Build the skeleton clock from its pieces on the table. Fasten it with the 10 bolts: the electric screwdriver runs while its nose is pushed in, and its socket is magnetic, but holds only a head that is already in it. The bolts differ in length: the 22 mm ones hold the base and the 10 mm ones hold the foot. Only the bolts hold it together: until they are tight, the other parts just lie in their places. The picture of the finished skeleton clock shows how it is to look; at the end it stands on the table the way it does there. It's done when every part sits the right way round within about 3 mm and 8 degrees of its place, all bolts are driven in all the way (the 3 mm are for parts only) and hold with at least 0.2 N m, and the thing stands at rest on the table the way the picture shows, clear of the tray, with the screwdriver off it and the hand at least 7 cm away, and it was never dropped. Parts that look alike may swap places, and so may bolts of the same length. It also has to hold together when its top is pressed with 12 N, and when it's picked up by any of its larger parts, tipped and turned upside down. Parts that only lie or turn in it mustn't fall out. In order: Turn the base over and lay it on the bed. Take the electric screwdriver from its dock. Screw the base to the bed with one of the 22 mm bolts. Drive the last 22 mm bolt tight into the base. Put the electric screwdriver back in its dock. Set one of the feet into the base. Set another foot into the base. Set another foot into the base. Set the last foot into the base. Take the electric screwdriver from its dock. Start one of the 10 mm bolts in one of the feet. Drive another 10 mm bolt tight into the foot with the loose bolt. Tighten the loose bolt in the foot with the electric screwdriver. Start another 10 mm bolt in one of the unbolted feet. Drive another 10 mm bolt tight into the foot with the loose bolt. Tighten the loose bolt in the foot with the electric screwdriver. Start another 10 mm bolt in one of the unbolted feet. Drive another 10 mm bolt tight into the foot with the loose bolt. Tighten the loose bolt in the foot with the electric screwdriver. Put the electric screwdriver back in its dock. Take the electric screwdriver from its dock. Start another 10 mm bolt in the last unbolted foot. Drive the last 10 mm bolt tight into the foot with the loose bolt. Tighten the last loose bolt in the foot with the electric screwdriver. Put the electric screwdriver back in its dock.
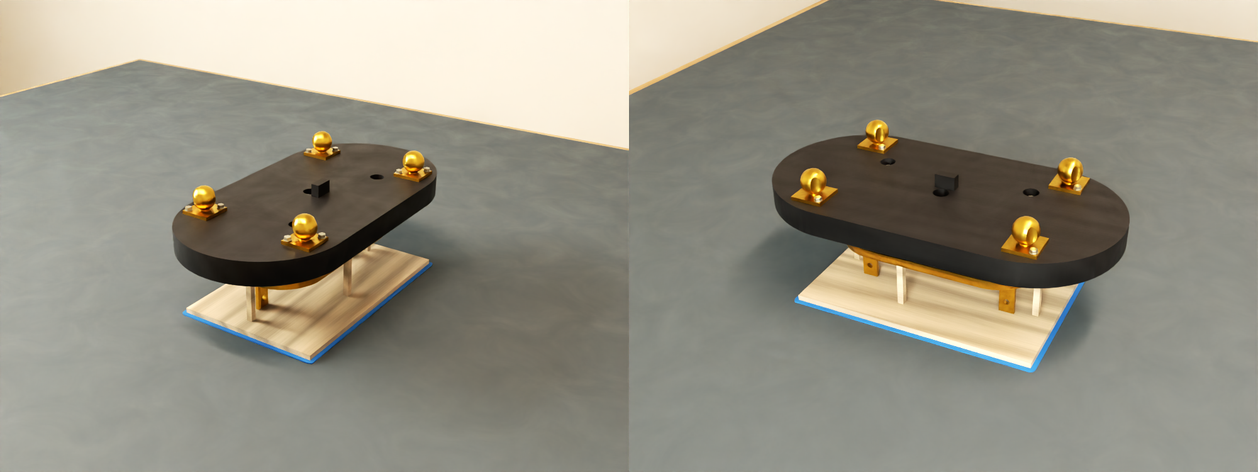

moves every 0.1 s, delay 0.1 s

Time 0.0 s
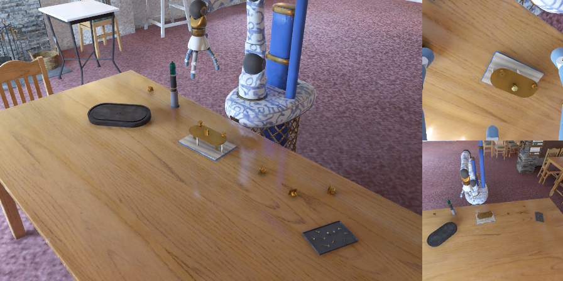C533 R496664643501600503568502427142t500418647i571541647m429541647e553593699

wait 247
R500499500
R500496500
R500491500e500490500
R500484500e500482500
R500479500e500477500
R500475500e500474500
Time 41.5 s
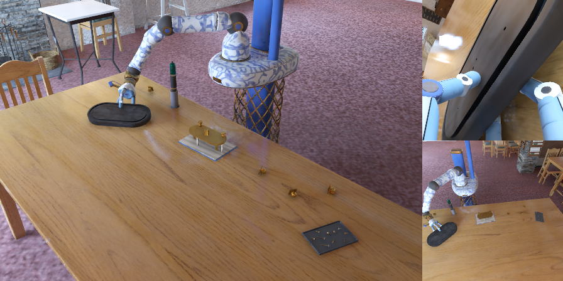C533 R394734677485541410506591540028t500475647i517512648m483512648e451638719

Ri494494499m506494499
Ri494494499m507494499
Ri493494498m507494498
Ri493493498m507494498
R500498500i492493498m508493498
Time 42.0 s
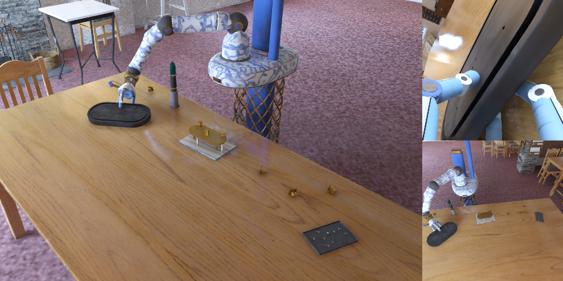C533 R394734677485541410506591540022t500473647i512509649m488509649e451638720

R500496500
R501494500
R501489499t500513495i485489489m515489489
R500484498t500525489i472481476m528481476
R500481498t500535480i463476460m536476460e501486494
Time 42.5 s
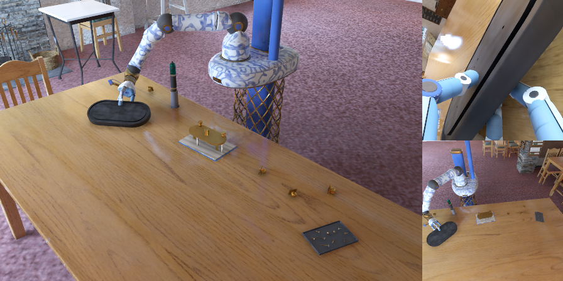C533 R394730677485541410506591540015t500473647i506507647m494507647e452635719

R501481498i466477463m534477463
R501480498i466477464
R500480498t500535480m533478465
R500485498
R501489499
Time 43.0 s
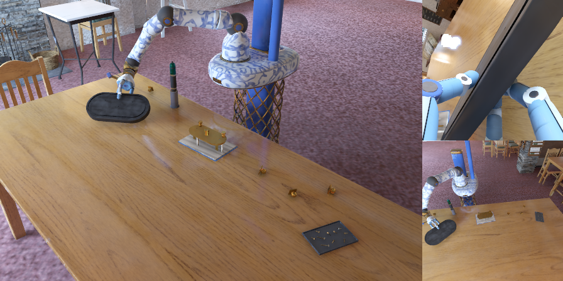C533 R394720676485541410506591541012t500473647i505506646m495506646e453626717

R500493500
hold
hold
R501499500498500500500
hold
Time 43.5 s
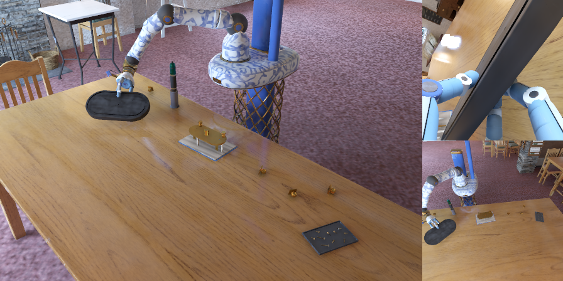C533 R394719675485541410506591541012t500473647i505506646m495506646e453624716

hold
hold
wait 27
R501497497500500500500
R503495493502500500500
R508493483505500500500
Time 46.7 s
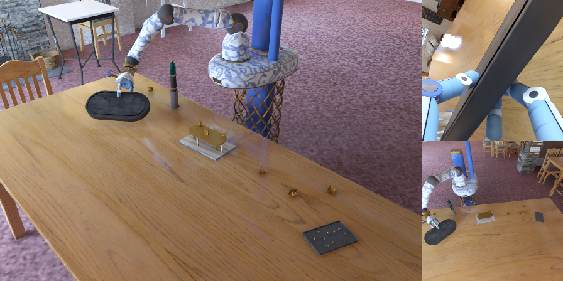C533 R394718674485542410506591541012t500473647i505506646m495506646e453624716

R513490474509500499500
R517488466512499499500
R519487461514499499500
R520486458515499498500
R521486456516499498500e531474457
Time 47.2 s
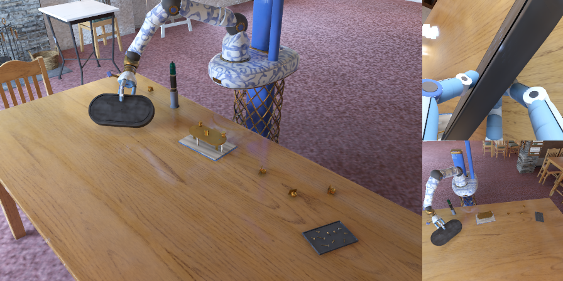C533 R403713658487561422508579560012t500474647i505506646m495506646e461609701

R520487457516496499500
R518487457516491500500
R515488461515486501500
R515489463515483502500
R515490463515479503500
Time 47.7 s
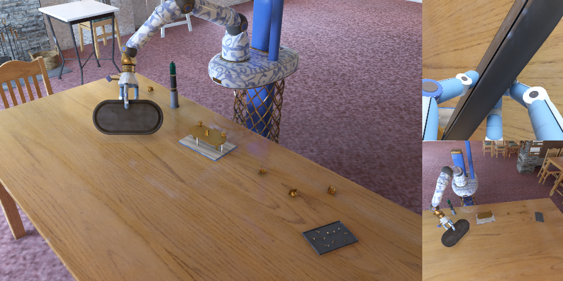C533 R412707637498582443496557582012t500474647i505506646m495506646e476602680

R515491461514475504500
R516492462513472506500
R519492464513470507500
R521491466513469509500
R523492466512467510500
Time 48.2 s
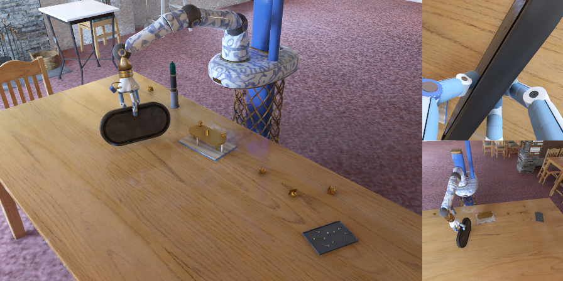C533 R419702617511596473448529580012t500474647i505506646m495506646e482613667

R527493468511466512500
R531493471509465515500
R534493475507464516500e545490476
R536494480505464517500
R535496486503465518500
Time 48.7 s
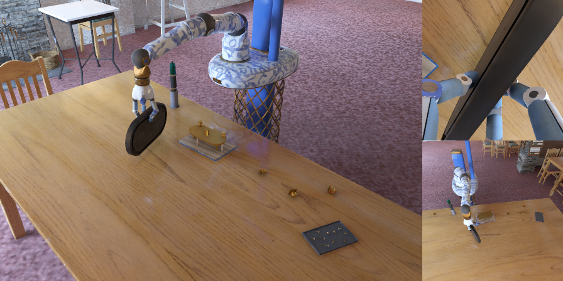C533 R433698598494600495405496531011t500474647i505506646m495506646e497618654

R534495491502467518500
R532495496500468517500
R530496501498469516500
R529497505495471515500
R528498507494473514500
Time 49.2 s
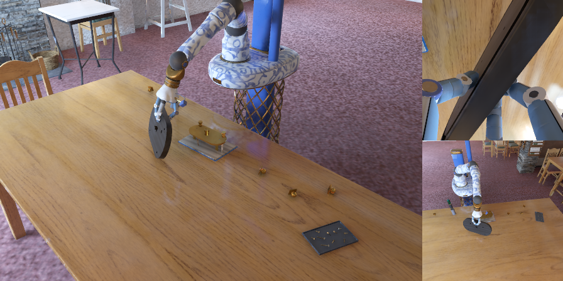C533 R450695591468593482412464470011t500474647i505506646m495506646e526600652

R528498509493476514500
R527498510492479514500
R527499510490484514500
R527500511489488514500
R528501512488491514500
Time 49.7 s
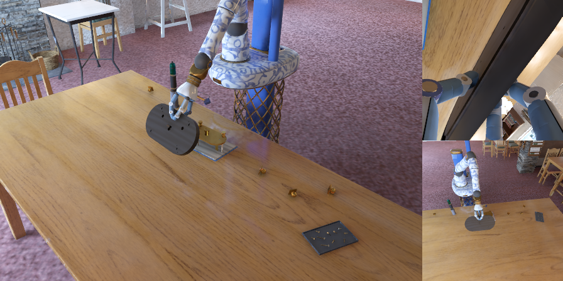C533 R467693593457577453443436449011t500474647i505506646m495506646e533585662

R529502512487494513500
R529503513486497513500
R529504515486499513500
R528503516486500513500
R527503515485500513500
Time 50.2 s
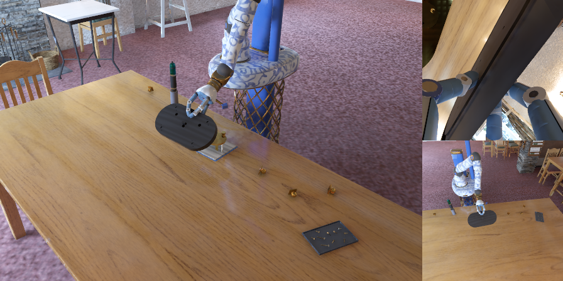C533 R485693601445551434465414463011t500474647i505506646m495506646e545589660

R529505515485500513500
R529505516485500513500e542544489
R528505516485500513500
R527506515485501513500
R523509513487501512500
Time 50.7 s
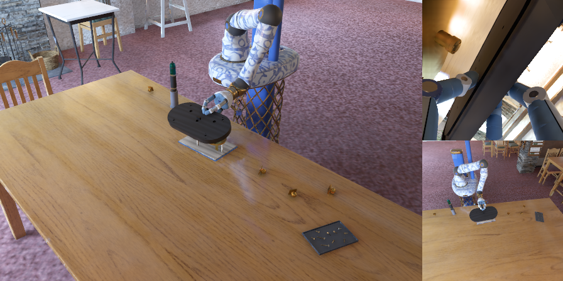C533 R501694610437518424487402487012t500474647i505506646m495506646e565609653

R517510510490500509500
R511509507493500506500
R505506503496500503500
R502503501
R500501500499500501500
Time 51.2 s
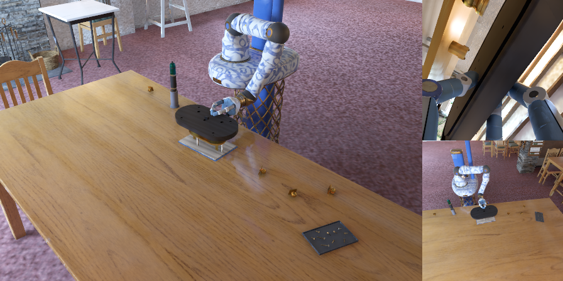C533 R509698615436501424499400500012t500474647i505506646m495506646e575627653

R500499500
hold
hold
hold
hold
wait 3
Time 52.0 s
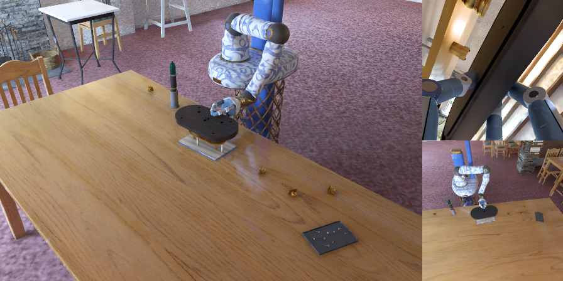C533 R509699615436501424499400500012t500474647i505506646m495506646e575628653

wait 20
R500500500499500501500
R501502500
R502504499499499501500
R502505499498498501500
R502505499
R501505499498499501500
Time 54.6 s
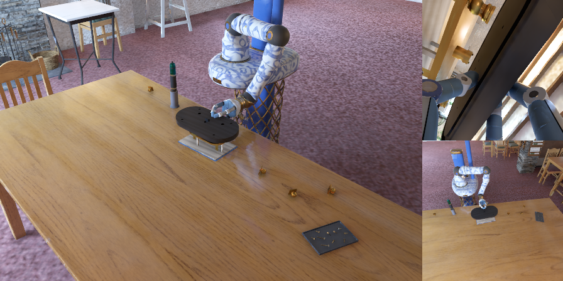C533 R510701614437499423500400501012t500474647i505506646m495506646e575631652

R500504500
R500502500
R500501501500500501500
R500501501
R500501500
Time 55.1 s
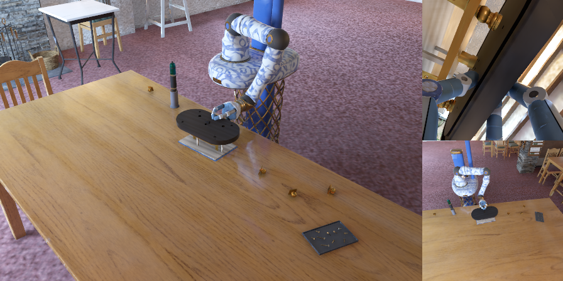C533 R510703614437498422500400502012t500474647i505506646m495506646e575634652

R499501500
R499502500
R500502500
hold
R500502500
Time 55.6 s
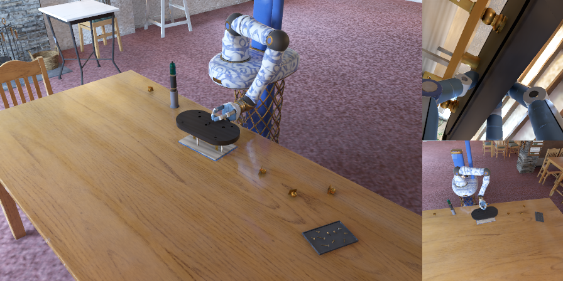C533 R510704614437498422501400502012t500474647i505506646m496506646e575635652

hold
hold
Rt500530483i468479466m531479467
hold
hold
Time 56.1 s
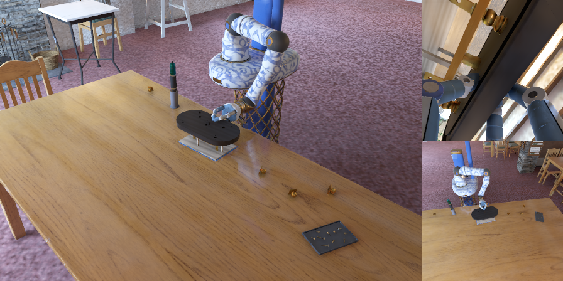C533 R510705614437497422501400503007t500477645i503505645m497505645e575636652

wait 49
R500500499
R500500499500501499500
hold
R500500499501502500500
R501500499501502500500
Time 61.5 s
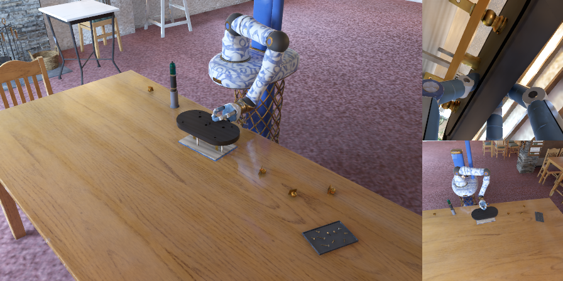C533 R510705614436497423501400503007t500477645i503505645m497505645e575636652

hold
R500501499500501499500
hold
hold
hold
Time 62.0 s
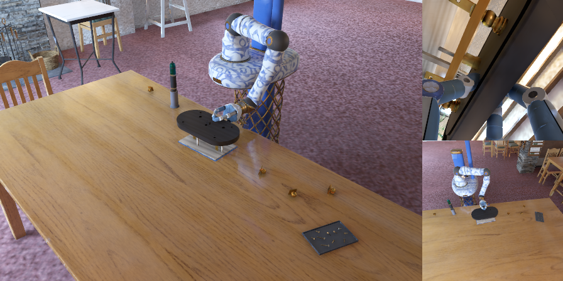C533 R510705614435497424501400503007t500477645i503505645m497505645e575636652

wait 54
R499501499501499500500
hold
R499501500500499499500
R499501500500499499500
hold
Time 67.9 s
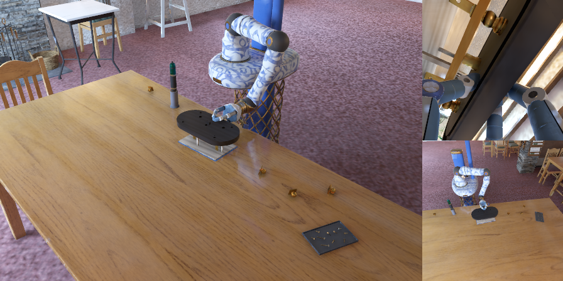C533 R510705614436497423501400503007t500477645i503505645m497505645e575636652

hold
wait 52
R500501499502500499500t500520490i477484480m522484480
Rt500505498i494496496m506496496
Rt500499500i501500500m499500500
Rt500499500i501501500m499501500
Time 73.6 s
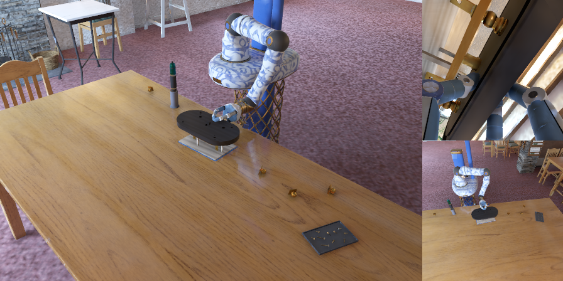C533 R510705614436498423501400502008t500477646i504505645m497506645e575636652

Rt500498500i501500499m499500499
R499500500t500497500i502500499m499500499
Rt500492500i508503500m492503500
Rt500487501i519509501m481509501
Rt500490501i519508501m481508502
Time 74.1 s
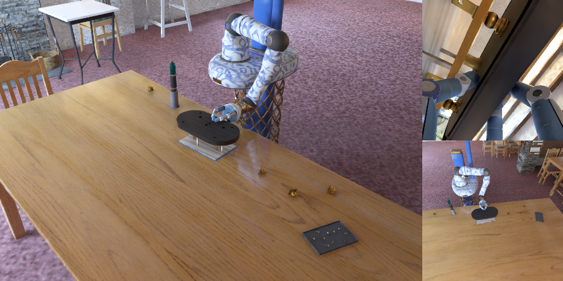C533 R510705614436498423500400502016t500473646i507507645m494508645e575636652

Rt500495501m485506502
Rt500501500
hold
Rm498500500
Rt500502500
